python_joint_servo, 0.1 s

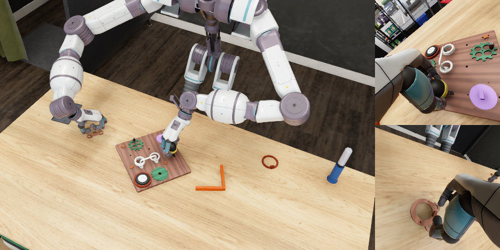R joints 70 51 -67 83 102 -93 -114, 597 -327 789, 0 0 -100, -77 63 0, 15, tips 25 34 133, 26 83 135, 9 54 92. L joints 81 45 -99 127 18 -75 87, 536 60 815, 0 0 -100, -99 13 0, 46, tips 21 -23 153, 30 -90 155, 6 -89 154. Torso joints 503. Base. Camera 1550 543 2149, -64 -26 -72, -43 90 5
right.servo_j([1.229, 0.898, -1.175, 1.450, 1.776, -1.622, -1.998])
right.gripper.move(0.015)
right.move_thumb(0.025, 0.034, 0.133)
right.move_index(0.026, 0.083, 0.135)
right.move_middle(0.009, 0.054, 0.092)
left.servo_j([1.421, 0.784, -1.726, 2.214, 0.317, -1.317, 1.525])
left.gripper.move(0.046)
left.move_thumb(0.021, -0.023, 0.153)
left.move_index(0.030, -0.090, 0.155)
left.move_middle(0.006, -0.089, 0.154)
torso.move(0.503)
base.move(0.000, 0.000, 0.000)

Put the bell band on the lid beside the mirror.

right.move_thumb(0.025, 0.033, 0.133)
right.move_middle(0.009, 0.055, 0.092)
left.servo_j([1.412, 0.785, -1.727, 2.209, 0.308, -1.310, 1.528])
left.gripper.move(0.031)
left.move_thumb(0.022, -0.036, 0.151)
left.move_index(0.029, -0.081, 0.153)
left.move_middle(0.007, -0.085, 0.153)
